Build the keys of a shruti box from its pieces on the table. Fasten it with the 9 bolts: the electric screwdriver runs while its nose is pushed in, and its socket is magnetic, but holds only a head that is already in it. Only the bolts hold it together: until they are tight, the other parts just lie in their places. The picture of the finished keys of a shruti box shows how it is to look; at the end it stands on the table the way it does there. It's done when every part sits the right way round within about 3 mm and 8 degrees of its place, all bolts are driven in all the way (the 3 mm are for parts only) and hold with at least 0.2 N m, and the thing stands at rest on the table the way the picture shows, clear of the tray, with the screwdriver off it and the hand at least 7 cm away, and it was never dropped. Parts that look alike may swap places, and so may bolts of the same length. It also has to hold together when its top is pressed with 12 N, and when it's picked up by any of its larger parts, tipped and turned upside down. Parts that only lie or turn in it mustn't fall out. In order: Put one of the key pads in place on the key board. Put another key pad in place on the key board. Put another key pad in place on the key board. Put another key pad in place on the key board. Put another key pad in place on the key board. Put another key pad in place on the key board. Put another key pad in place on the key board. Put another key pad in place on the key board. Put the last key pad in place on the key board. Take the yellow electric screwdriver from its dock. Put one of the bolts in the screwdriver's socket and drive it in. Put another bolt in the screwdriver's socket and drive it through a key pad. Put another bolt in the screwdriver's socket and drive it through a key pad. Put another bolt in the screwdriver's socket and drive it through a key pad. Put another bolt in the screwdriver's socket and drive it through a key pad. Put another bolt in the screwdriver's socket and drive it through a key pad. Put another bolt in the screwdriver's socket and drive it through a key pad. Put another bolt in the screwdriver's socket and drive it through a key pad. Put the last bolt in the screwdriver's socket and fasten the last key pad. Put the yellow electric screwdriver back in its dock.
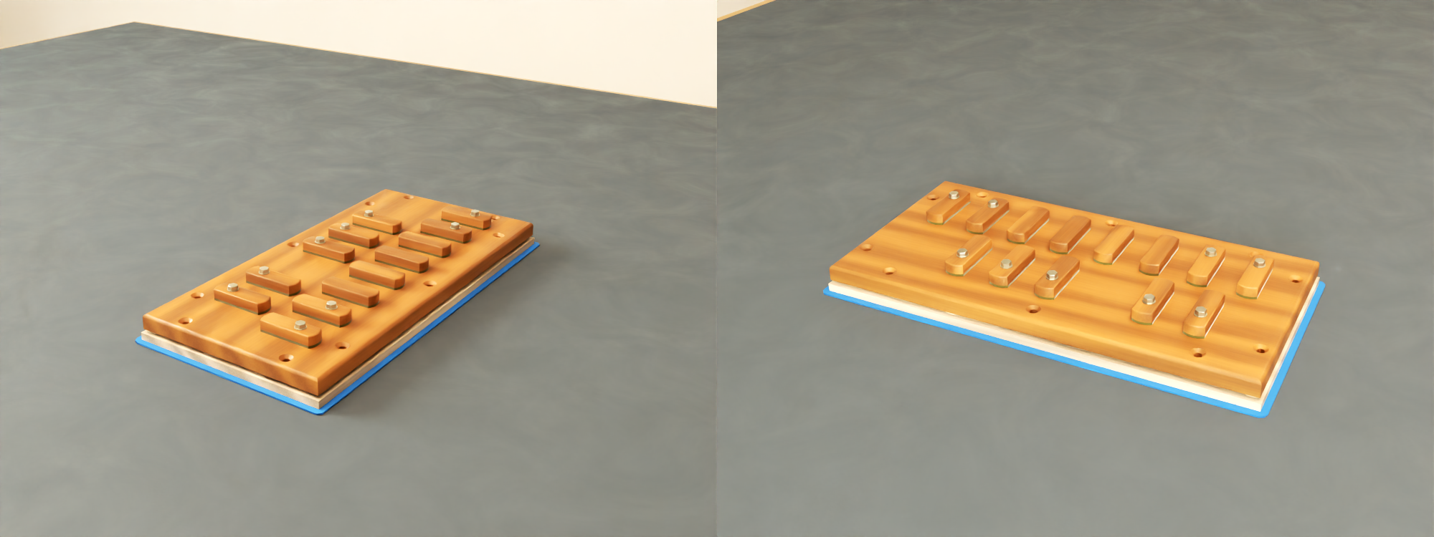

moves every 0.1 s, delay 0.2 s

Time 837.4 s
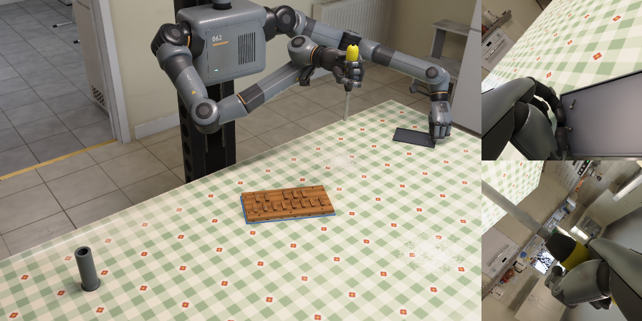C533 R576640565518501402598501518000t538558605i524537571m506536570r488532563e470680591 L674737644499600498496502600000t517465608i525442609m506456575r487459567e600669711

Ri499508486m502510488r501511491 L500499500
Ri499508486m502510488r501511491
Ri499507486m502510488r501511491 L500500500
Ri499507486m502510488r501511491
Ri499508486m502510488r501511491
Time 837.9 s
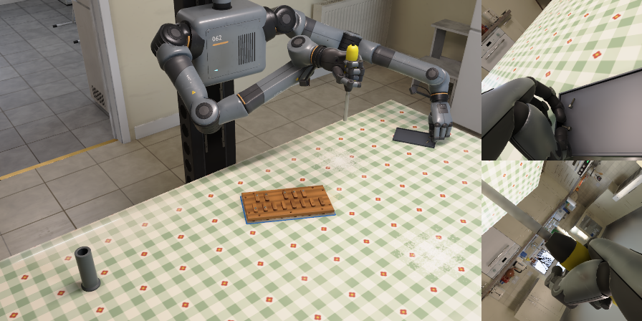C533 R576640565518501402598501518000t538558605i524537571m506536570r488533564e470680591 L674737644499600498496502600000t517465607i525442609m506456575r487459567e600669711

Ri499508486m502510488r501511491
Ri499508486m502510487r501511490
Ri499507486m502510487r501511490
Ri499507486m502510487r501511490
Ri499508486m502510488r501511491
Ri499508486m502510488r501511491
Ri499508486m502510488r501511491
Ri499507486m502510488r501511491
Ri499507486m502510488r501511491
Ri499508486m502510488r501511491
Ri499508486m502510488r501511491
Ri499508486m502510488r501511490 Li500499501
Ri499507486m502510487r501511490
Ri499507486m502510487r501511490 L500502500
Ri499508486m502510488r501511491 L500503500t500499500i500501500
Ri499508486m502510488r501511491 Lt501496499i500503498m500500499r500500499
Ri499508486m502510488r501511491 Lt501493498i500506497m500500497r500500497
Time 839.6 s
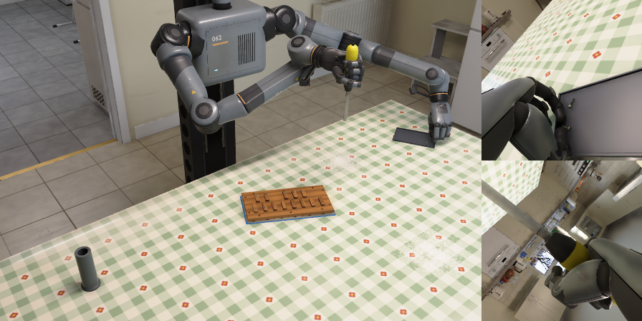C533 R576640565518501402598501518000t538558605i524537571m506536570r488532563e470680591 L674737644500600498496502600000t517465607i525442609m506456575r487459567e600669711

Ri499507486m502510488r501511491 L500503500501500500500t501493497i500507496
Ri499507486m502510488r501511491 Lm500500497r500500497
Ri499508486m502510488r501511491 Lt500496498i500504499m500500497r500500497
Ri499508486m502510488r501511491 Lt500497499m500500497r500500497
Ri499508486m502510487r501511490 Lm500500497r500500497
